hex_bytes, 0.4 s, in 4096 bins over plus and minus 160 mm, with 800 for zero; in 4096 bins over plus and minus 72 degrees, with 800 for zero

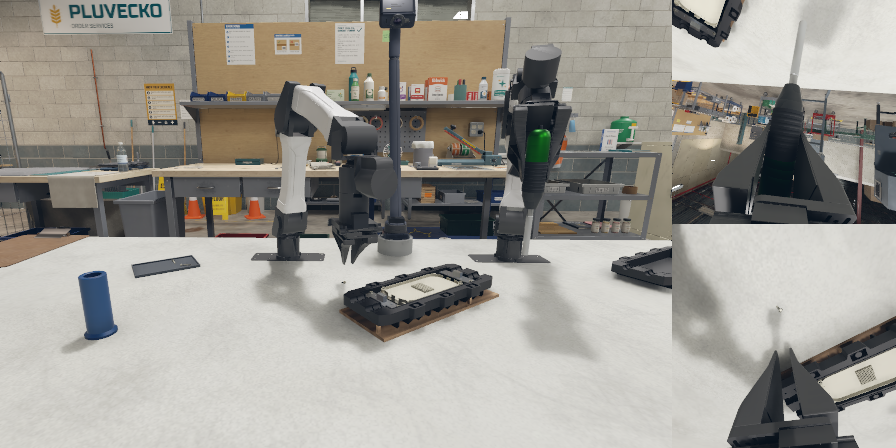R 25 240 728, 1 100 -1, 97 0 23, 15. L 345 58 636, -29 58 -76, 93 0 -36, 35. Camera 312, 0 22 98, 100 0 0

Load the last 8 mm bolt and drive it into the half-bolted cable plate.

9698128D67FF80654DC10800800800800800800AB9
